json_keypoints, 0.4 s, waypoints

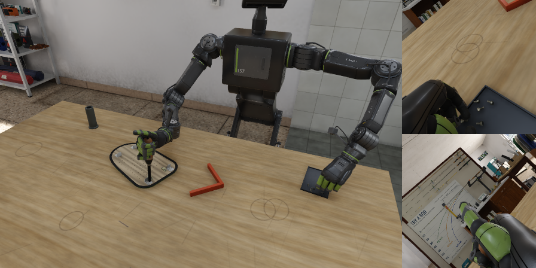R 719 -173 192, 81 59 3, 58 -80 18, 0, tips 66 95 80, 21 33 68, 6 29 60, -11 27 60, -29 44 74. L 463 382 17, -8 -13 -99, -87 50 0, 3, tips 18 -34 107, 18 -60 108, 6 -43 74, -10 -40 66, -21 -39 59. Base. Camera 1330 255 728, -78 -32 -54, -38 93 0
{"right": {"points": [622.1, -243.4, 187.9, 713.1, -164.6, 190.2, 724.7, -180.5, 193.8], "thumb": [66.2, 94.8, 79.5], "index": [21.4, 32.9, 68.1], "middle": [5.8, 29.2, 60.2], "ring": [-10.9, 26.8, 60.0], "little": [-28.7, 44.3, 73.9]}, "left": {"points": [472.0, 397.7, 135.6, 453.0, 387.9, 17.0, 472.9, 376.5, 16.9], "thumb": [17.8, -34.0, 106.7], "index": [18.1, -60.4, 108.2], "middle": [5.8, -43.3, 74.0], "ring": [-10.1, -39.8, 66.2], "little": [-21.5, -39.2, 59.4]}, "base": [0.0, 0.0, 0.000]}

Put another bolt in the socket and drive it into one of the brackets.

{"right": {"points": [623.8, -242.9, 194.0, 714.8, -164.0, 194.9, 726.4, -179.9, 198.5], "thumb": [64.1, 95.4, 80.6], "index": [21.4, 34.0, 64.2], "middle": [5.4, 32.5, 58.4], "ring": [-11.3, 29.4, 56.2], "little": [-28.7, 43.9, 72.3]}, "left": {"points": [472.9, 397.3, 135.2, 454.2, 387.4, 16.5, 473.5, 376.3, 16.5], "thumb": [17.8, -34.1, 106.6], "index": [18.1, -60.2, 108.0], "middle": [5.7, -43.5, 74.2], "ring": [-10.1, -40.6, 65.4], "little": [-21.4, -39.2, 59.5]}, "base": [0.1, 0.1, 0.000]}
